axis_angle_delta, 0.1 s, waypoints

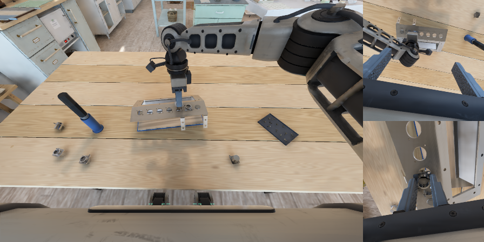R 452 11 149, -16 -3 -99, 98 12 -16, 24. L 400 52 528, 0 0 -100, 0 100 0, 110. Base. Head 0 55. Camera 112 0 499, 57 0 -82, 0 -100 0

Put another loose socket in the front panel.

right position: -0.1 0.0 -0.3; rotation: -0.26 -0.12 0.96 0.4; gripper: 0.0
left position: 0.1 0.0 0.0; rotation: -0.35 -0.02 0.94 0.3
base: 0.0 0.0 0.1
head: -0.2 -0.4
